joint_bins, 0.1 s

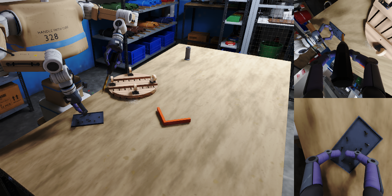R joints 75 36 -81 88 -75 -7 149, 426 -210 25, 4 25 -97, 98 -18 0, 8, tips 0 -13 130, 0 12 131. L joints 78 35 -70 111 -59 -8 56, 423 37 190, 23 -68 -70, 31 73 -61, 26, tips 0 21 145, 0 -22 145. Torso joints 454. Base. Camera 1130 -748 606, -45 73 -51, 85 52 0

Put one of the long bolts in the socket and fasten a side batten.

127 126 127 126 128 126 129 18 128 128 128 128 128 128 139 130 125 135 114 132 143 22 128 128 128 128 128 128 130 128 128 128
